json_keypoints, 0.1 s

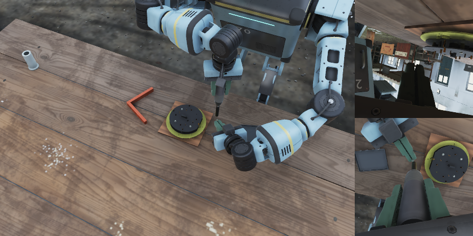R 482 8 266, 0 0 -100, 48 -88 0, 31. L 489 20 90, -65 -65 -40, 70 -72 1, 2. Base. Camera 1141 199 1068, -51 -27 -82, -44 90 -3
{"right": {"points": [482.4, 7.6, 386.2, 469.8, 30.2, 266.3, 494.4, -14.5, 266.1]}, "left": {"points": [567.8, 97.3, 138.0, 497.0, 12.1, 90.5, 481.9, 27.6, 90.2]}, "base": [0.0, 0.0, 0.000]}

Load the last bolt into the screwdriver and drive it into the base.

{"right": {"points": [482.6, 7.8, 382.7, 477.4, 17.1, 262.7, 487.3, -0.9, 262.7]}, "left": {"points": [568.5, 96.8, 137.0, 497.1, 11.6, 90.7, 482.9, 25.8, 90.7]}}
